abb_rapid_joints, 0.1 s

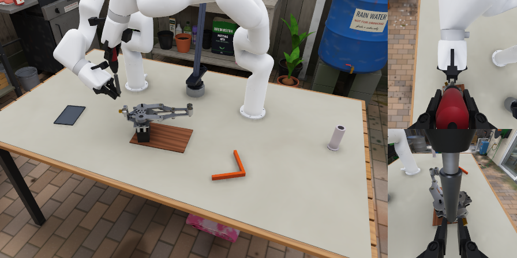R joints -1 -8 -9 143 59 73 -134, 420 -207 201, 0 85 -53, 100 0 0, 18. L joints 24 18 32 77 3 70 144, 419 -177 387, 0 -37 -93, -100 -1 0, 37. Camera 1285 499 881, -72 -28 -64, -37 93 0
T_ROB_R: MoveAbsJ [-1.3,-7.6,-9.1,142.7,58.9,73.4,-133.7], vmax, fine, tool0;
T_ROB_R: g_MoveTo 18.1;
T_ROB_L: MoveAbsJ [24.4,18.0,32.4,77.4,3.1,69.7,144.0], vmax, fine, tool0;
T_ROB_L: g_MoveTo 37.0;

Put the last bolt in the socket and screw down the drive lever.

T_ROB_R: MoveAbsJ [-2.5,-8.0,-10.4,141.6,56.9,75.6,-133.1], vmax, fine, tool0;
T_ROB_R: g_MoveTo 18.0;
T_ROB_L: MoveAbsJ [24.5,17.9,32.4,76.9,3.0,69.8,144.1], vmax, fine, tool0;
T_ROB_L: g_MoveTo 28.0;
